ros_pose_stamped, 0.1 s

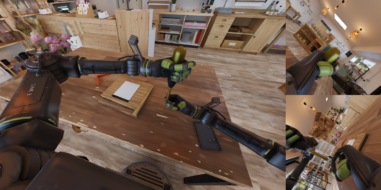R 402 7 175, -55 81 19, 83 56 0, 0, tips 18 40 106, 20 53 108, 7 45 63, -10 43 56, -22 42 51. L 359 -41 372, -73 -68 8, -69 71 -17, 0, tips 36 -65 102, 20 -35 72, 6 -34 72, -9 -28 68, -21 -28 67. Base. Head 17 47. Camera 99 23 535, 65 20 -73, 29 -96 0
right_pose: {position: {x: 0.4022, y: 0.0067, z: 0.1753}, orientation: {x: -0.299, y: -0.561, z: -0.361, w: 0.682}}
right_gripper: {position: 0.0000}
right_thumb: {thumb_x: 0.0177, thumb_y: 0.0404, thumb_z: 0.1062}
right_index: {index_x: 0.0200, index_y: 0.0527, index_z: 0.1079}
right_middle: {middle_x: 0.0067, middle_y: 0.0447, middle_z: 0.0629}
right_ring: {ring_x: -0.0100, ring_y: 0.0426, ring_z: 0.0559}
right_little: {little_x: -0.0216, little_y: 0.0416, little_z: 0.0510}
left_pose: {position: {x: 0.3591, y: -0.0409, z: 0.3717}, orientation: {x: 0.197, y: -0.650, z: 0.327, w: 0.657}}
left_gripper: {position: 0.0000}
left_thumb: {thumb_x: 0.0364, thumb_y: -0.0653, thumb_z: 0.1017}
left_index: {index_x: 0.0196, index_y: -0.0350, index_z: 0.0720}
left_middle: {middle_x: 0.0057, middle_y: -0.0336, middle_z: 0.0717}
left_ring: {ring_x: -0.0086, ring_y: -0.0285, ring_z: 0.0678}
left_little: {little_x: -0.0207, little_y: -0.0280, little_z: 0.0671}
base: {forward: 0.0000, left: 0.0000, turn_left: 0.000}
head: {pan: 0.294, tilt: 0.816}

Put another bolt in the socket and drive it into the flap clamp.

right_pose: {position: {x: 0.4019, y: 0.0066, z: 0.1754}, orientation: {x: -0.300, y: -0.561, z: -0.361, w: 0.682}}
right_gripper: {position: 0.0006}
right_thumb: {thumb_x: 0.0178, thumb_y: 0.0443, thumb_z: 0.1043}
right_index: {index_x: 0.0199, index_y: 0.0495, index_z: 0.1058}
right_middle: {middle_x: 0.0067, middle_y: 0.0444, middle_z: 0.0635}
right_ring: {ring_x: -0.0102, ring_y: 0.0429, ring_z: 0.0555}
right_little: {little_x: -0.0210, little_y: 0.0411, little_z: 0.0515}
left_pose: {position: {x: 0.3583, y: -0.0417, z: 0.3723}, orientation: {x: 0.197, y: -0.653, z: 0.327, w: 0.654}}
left_gripper: {position: 0.0005}
left_thumb: {thumb_x: 0.0337, thumb_y: -0.0709, thumb_z: 0.0984}
left_index: {index_x: 0.0218, index_y: -0.0430, index_z: 0.0549}
left_middle: {middle_x: 0.0051, middle_y: -0.0445, middle_z: 0.0557}
left_ring: {ring_x: -0.0110, ring_y: -0.0432, ring_z: 0.0518}
left_little: {little_x: -0.0217, little_y: -0.0389, little_z: 0.0472}
base: {forward: 0.0001, left: -0.0001, turn_left: 0.000}
head: {pan: 0.292, tilt: 0.816}
